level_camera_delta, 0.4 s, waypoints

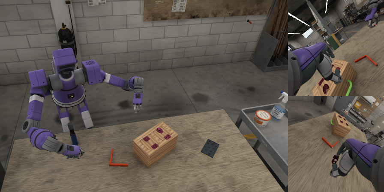R -390 1195 808, -2 100 5, 97 0 26, 21, tips 17 21 107, 17 71 108, 6 44 67, -10 42 59. L -22 1090 1111, 1 94 -34, -2 34 94, 30, tips 16 -16 107, 16 -78 108, 6 -44 74, -10 -40 66. Base. Camera 1386, 2 64 77, 100 -3 0

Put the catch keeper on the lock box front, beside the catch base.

R499500500500500500496t500502499i501497499m500500500r500500500 L499499500500500500500t499501500i500500499m500500499r500500500 B507527537
